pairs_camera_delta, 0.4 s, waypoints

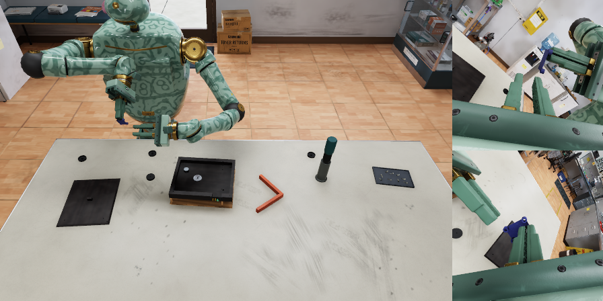R -383 -124 1156, 4 94 -33, -37 -29 -88, 2. L -330 -73 1184, -100 -1 1, 1 -98 21, 17. Base. Camera 991, 0 -74 -68

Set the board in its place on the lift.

R: position x=+0 y=-36 z=-40 rotation rx=+3.7 ry=+5.6 rz=-15.8 grip=-2 | L: position x=+17 y=-8 z=-1 rotation rx=+29.0 ry=-1.0 rz=+0.8 | base forward=+0 left=+0 turn_left=+0.0
